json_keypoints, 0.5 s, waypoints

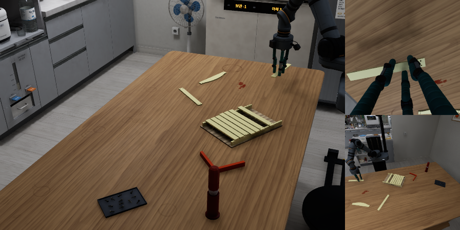R 459 -279 83, 0 0 -100, -28 96 0, 36. Base. Camera 183 1760 945, 35 -80 -49, -92 -39 -2
{"arm": {"points": [459.0, -279.0, 203.1, 467.1, -305.9, 83.2, 451.5, -252.7, 83.0]}, "base": [0.0, 0.0, 0.000]}

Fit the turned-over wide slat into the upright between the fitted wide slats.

{"arm": {"points": [460.9, -76.4, 205.6, 478.8, -91.3, 85.2, 441.6, -56.7, 86.1]}}
